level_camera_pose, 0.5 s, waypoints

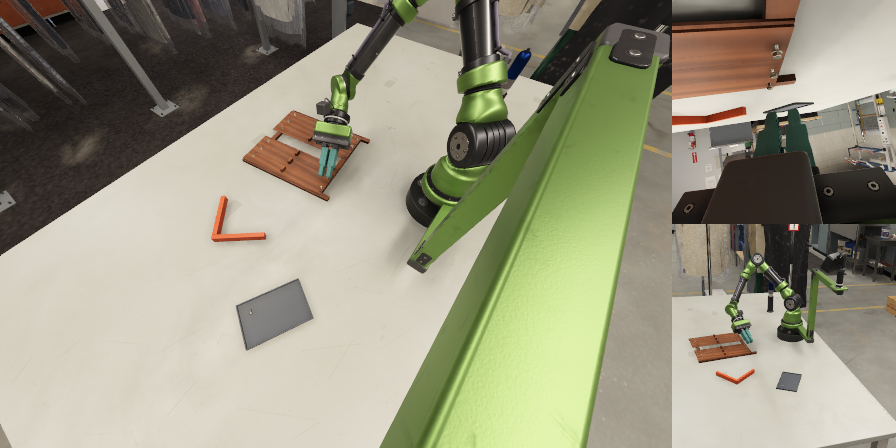R -28 464 410, -21 56 -80, 97 -1 -26, 10. Camera 528, 0 88 48, 100 0 0
R493616352479556420597499474010

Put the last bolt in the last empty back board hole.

R481614325500590456600499498010
